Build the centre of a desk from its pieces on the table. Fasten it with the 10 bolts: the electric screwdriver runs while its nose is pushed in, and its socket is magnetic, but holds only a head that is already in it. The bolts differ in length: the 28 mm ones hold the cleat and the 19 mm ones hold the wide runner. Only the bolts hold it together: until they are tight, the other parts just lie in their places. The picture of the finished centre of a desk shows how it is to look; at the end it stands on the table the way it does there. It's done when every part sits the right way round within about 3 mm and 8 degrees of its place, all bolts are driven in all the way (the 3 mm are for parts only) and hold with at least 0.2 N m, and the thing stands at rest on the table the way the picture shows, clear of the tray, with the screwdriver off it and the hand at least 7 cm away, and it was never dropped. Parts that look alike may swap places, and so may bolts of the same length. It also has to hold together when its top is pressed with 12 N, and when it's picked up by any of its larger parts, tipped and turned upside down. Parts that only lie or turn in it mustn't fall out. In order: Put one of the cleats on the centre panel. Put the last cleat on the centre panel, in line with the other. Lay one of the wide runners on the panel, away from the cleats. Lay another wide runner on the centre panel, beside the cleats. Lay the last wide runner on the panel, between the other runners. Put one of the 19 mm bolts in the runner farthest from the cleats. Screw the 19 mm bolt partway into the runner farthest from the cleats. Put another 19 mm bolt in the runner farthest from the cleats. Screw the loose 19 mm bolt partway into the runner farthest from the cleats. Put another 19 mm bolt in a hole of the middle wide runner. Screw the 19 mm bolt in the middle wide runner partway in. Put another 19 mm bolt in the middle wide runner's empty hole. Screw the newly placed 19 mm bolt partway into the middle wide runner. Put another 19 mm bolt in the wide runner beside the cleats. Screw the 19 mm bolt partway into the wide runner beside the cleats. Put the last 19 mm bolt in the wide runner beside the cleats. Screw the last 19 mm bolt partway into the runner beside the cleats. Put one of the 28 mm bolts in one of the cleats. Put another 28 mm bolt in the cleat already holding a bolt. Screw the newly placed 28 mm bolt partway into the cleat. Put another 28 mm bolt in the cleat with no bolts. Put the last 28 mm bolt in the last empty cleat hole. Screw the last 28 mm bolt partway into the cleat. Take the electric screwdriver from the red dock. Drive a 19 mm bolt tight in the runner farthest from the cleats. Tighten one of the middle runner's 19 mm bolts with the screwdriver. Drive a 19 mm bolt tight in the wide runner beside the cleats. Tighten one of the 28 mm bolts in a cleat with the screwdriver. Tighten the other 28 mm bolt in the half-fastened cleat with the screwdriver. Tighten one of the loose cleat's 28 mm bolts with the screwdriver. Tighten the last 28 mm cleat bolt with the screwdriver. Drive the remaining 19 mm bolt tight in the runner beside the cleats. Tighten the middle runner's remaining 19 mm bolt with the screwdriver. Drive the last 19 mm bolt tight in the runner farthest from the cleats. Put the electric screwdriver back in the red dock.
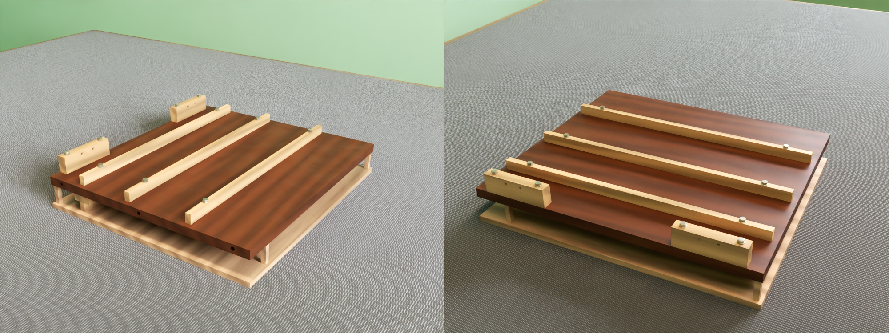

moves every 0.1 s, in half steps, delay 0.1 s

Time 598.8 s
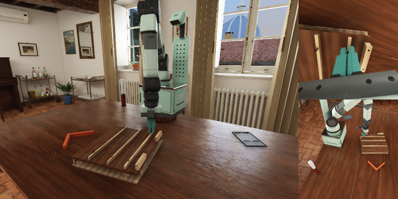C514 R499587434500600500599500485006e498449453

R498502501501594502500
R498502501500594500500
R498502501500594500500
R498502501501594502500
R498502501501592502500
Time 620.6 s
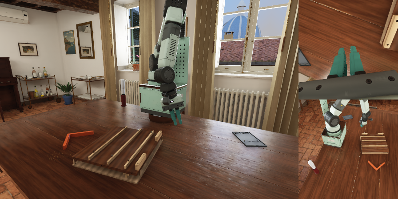C514 R532574428531595498405532507013e526443458

R597500495477448474500
R594502499476450475500
R596504500474450476500
R597510502472450476500
R598514505469452475500e504538471
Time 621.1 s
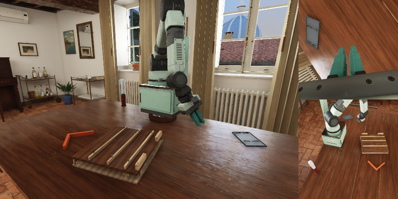C514 R559574427553585498424546454013e523446455

R599518507467456474500
R600522511463456476500
R599524512461458476500
R597526512461460476500
R591530515461462476500e549560477
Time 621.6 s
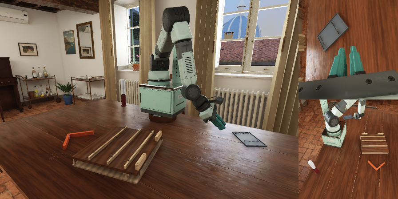C514 R586579429571571498461536415013e526458446

R588530518459464477500
R582530518462470480500
R575530518466476483500
R563534514473482487500
R551538511481486490500
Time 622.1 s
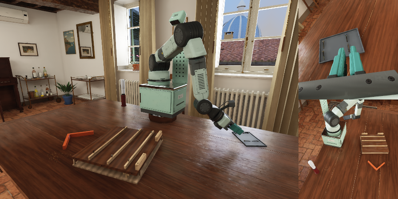C514 R609587433583556498493508401013e540474442

R536536505489492493500
R520530503
R511520500
R506508500
hold
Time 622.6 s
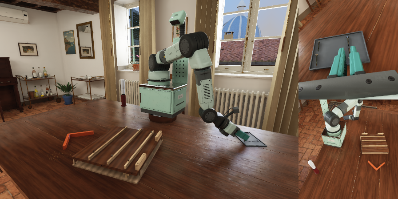C514 R616595434585553499498501400013e546485440

R500502500
hold
hold
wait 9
R500502500
hold
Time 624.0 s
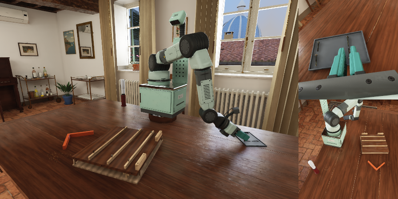C514 R616595434585553498498501400013e546485440

R500504500
R500504500
R500504500
hold
R500502500
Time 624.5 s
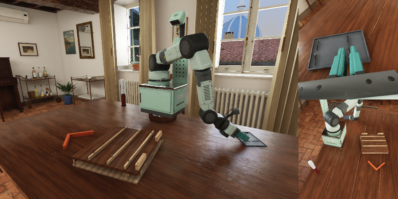C514 R616596434585553499498501400013e546486440

R500504500
hold
R500502500
R500504500
hold
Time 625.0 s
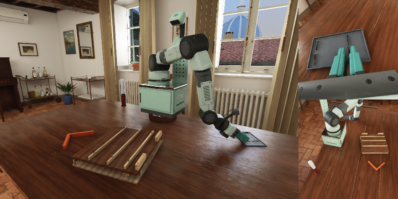C514 R616597434585553499498501400013e546487440

R502504499
hold
R500504500
hold
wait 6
Re454516479
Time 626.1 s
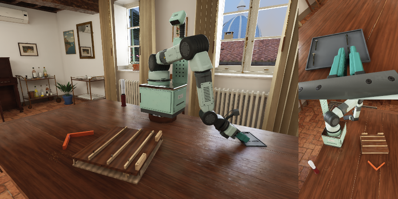C514 R616598434585552498498501400013e546488440

hold
R496504501501500502497
R499504503
R498504501500500500497
hold
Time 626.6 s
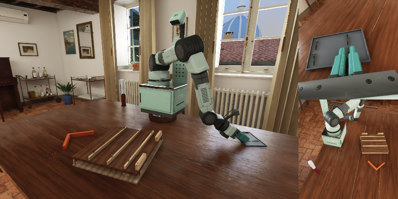C514 R616598434585552498498501400010e540489437

hold
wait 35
R498498501
R497490499499498503500
R493476494494496502500
R482466487489494504500
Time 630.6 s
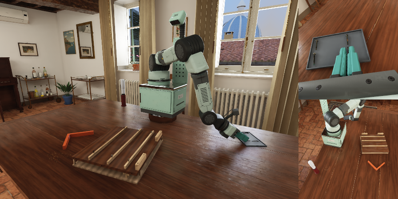C514 R616597434585552498498500400006e540488437

R467460474481488505500
R456460463472482506500
R444464455465476509500
R433466448459474511500
R428468446457472512500
